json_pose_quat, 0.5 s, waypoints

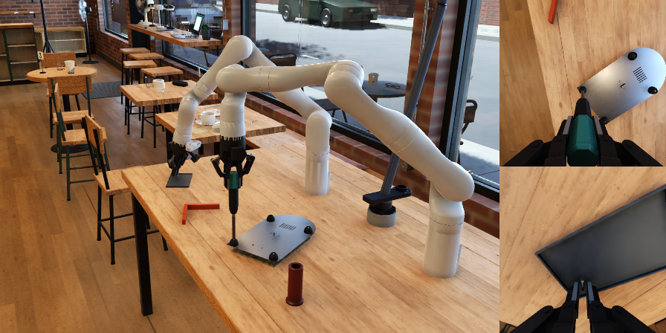R 517 -732 790, 16 -22 -96, 80 59 0, 10. L 558 -39 1002, 0 0 -100, -99 13 0, 27. Camera 1146 1254 1576, -42 -84 -35, -90 44 0
{"right": {"position": [0.517, -0.732, 0.790], "rotation": [0.120, 0.446, 0.884, -0.063], "gripper": 0.010}, "left": {"position": [0.558, -0.039, 1.002], "rotation": [0.000, 0.661, -0.751, 0.000], "gripper": 0.027}}

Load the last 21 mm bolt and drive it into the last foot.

{"right": {"position": [0.517, -0.732, 0.788], "gripper": 0.000}, "left": {"position": [0.559, -0.039, 0.996], "rotation": [0.000, 0.660, -0.751, -0.001], "gripper": 0.017}}
